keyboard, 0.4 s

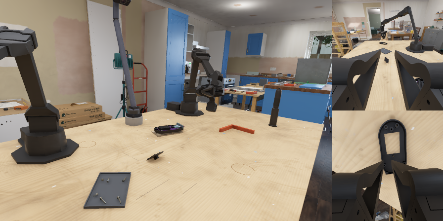R -314 255 222, -1 100 0, 99 1 16, 14. L 159 114 878, -65 2 -76, -76 8 65, 26. Camera 337, 1 23 97, 100 -4 0

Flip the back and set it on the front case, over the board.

R> x1 L> a13 r2 e1
